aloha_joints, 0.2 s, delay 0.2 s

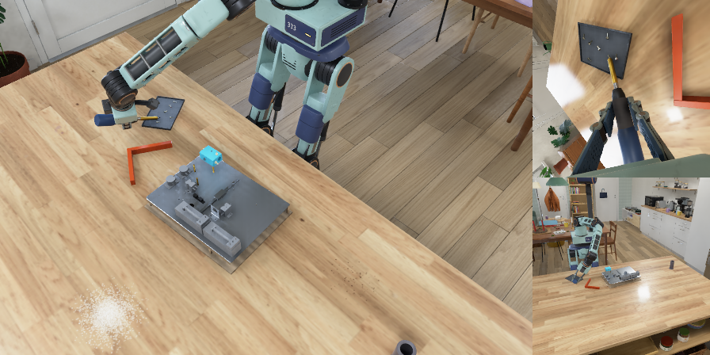R joints -24 81 -46 65 17 57 20, 599 -148 823, -17 -54 -82, 35 75 -56, 29. Torso joints 426. Base. Camera 1014 911 1765, -45 -48 -75, -72 69 0
[-0.413, 1.413, -0.805, 1.136, 0.292, 1.000, 0.343, 0.21, 0.426, 0.000, 0.000, 0.000]

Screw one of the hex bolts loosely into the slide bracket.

[-0.469, 1.395, -0.824, 1.247, 0.330, 0.940, 0.318, 0.00, 0.430, 0.000, 0.000, 0.000]
